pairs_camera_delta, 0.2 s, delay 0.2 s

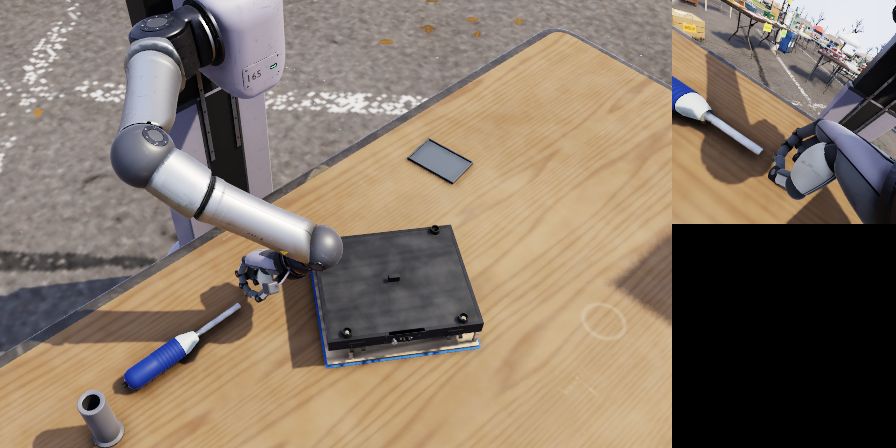R -149 122 1202, -29 79 54, -67 -58 47, 0, tips 15 33 90, 17 43 92, 6 37 56, -9 35 49. Base. Camera 1788, 1 -64 -77

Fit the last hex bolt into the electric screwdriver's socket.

position x=-7 y=+12 z=+7 grip=+1 thumb thumb_x=+0 thumb_y=+3 thumb_z=-2 index index_x=+0 index_y=-2 index_z=-2 middle middle_x=+0 middle_y=+0 middle_z=+0 ring ring_x=+0 ring_y=+0 ring_z=+0 | base forward=+0 left=+0 turn_left=+0.0
